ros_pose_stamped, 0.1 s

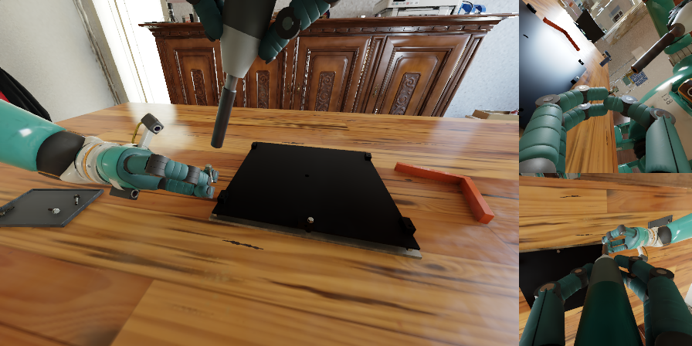R 377 -7 1019, 11 34 -94, 24 90 35, 24, tips 0 -22 145, 12 19 146, -12 18 146. L 388 41 865, -30 -95 -4, -66 18 73, 0, tips 0 6 129, 12 -5 130, -12 -4 130. Base. Camera 194 -6 1002, 84 -6 -54, -7 -100 0
right_pose: {position: {x: 0.3767, y: -0.0073, z: 1.0188}, orientation: {x: 0.129, y: 0.975, z: 0.177, w: 0.033}}
right_gripper: {position: 0.0236}
right_thumb: {thumb_x: 0.0000, thumb_y: -0.0219, thumb_z: 0.1450}
right_index: {index_x: 0.0115, index_y: 0.0192, index_z: 0.1460}
right_middle: {middle_x: -0.0115, middle_y: 0.0185, middle_z: 0.1464}
left_pose: {position: {x: 0.3884, y: 0.0410, z: 0.8652}, orientation: {x: 0.622, y: -0.362, z: 0.154, w: 0.677}}
left_gripper: {position: 0.0000}
left_thumb: {thumb_x: 0.0000, thumb_y: 0.0063, thumb_z: 0.1286}
left_index: {index_x: 0.0115, index_y: -0.0049, index_z: 0.1298}
left_middle: {middle_x: -0.0115, middle_y: -0.0040, middle_z: 0.1297}
base: {forward: 0.0000, left: 0.0000, turn_left: 0.000}

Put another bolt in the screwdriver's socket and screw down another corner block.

right_pose: {position: {x: 0.3781, y: -0.0014, z: 1.0088}, orientation: {x: 0.129, y: 0.975, z: 0.177, w: 0.033}}
right_gripper: {position: 0.0089}
right_thumb: {thumb_x: 0.0000, thumb_y: 0.0018, thumb_z: 0.1341}
right_index: {index_x: 0.0115, index_y: 0.0009, index_z: 0.1394}
right_middle: {middle_x: -0.0115, middle_y: 0.0007, middle_z: 0.1393}
left_pose: {position: {x: 0.3872, y: 0.0381, z: 0.8682}, orientation: {x: 0.622, y: -0.361, z: 0.155, w: 0.678}}
left_thumb: {thumb_x: 0.0000, thumb_y: 0.0053, thumb_z: 0.1282}
left_index: {index_x: 0.0115, index_y: -0.0037, index_z: 0.1294}
left_middle: {middle_x: -0.0115, middle_y: -0.0029, middle_z: 0.1287}
